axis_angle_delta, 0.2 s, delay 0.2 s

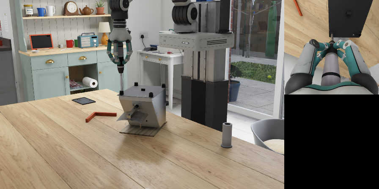R 577 159 346, 2 -1 -100, 31 95 0, 25, tips 0 -20 145, 20 -6 146, 12 17 146, -12 17 147, -19 -6 146. Base. Camera 1339 1481 571, -54 -81 -24, -83 56 -2

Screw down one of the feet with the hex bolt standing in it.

position: 0.2 0.0 0.1; gripper: 1.0; thumb: 0.1 1.3 -0.7; index: -2.6 1.2 -1.8; middle: -1.8 -2.6 -2.2; ring: 1.3 -1.5 -1.0; little: 2.9 1.1 -2.3
base: 0.0 0.0 0.0
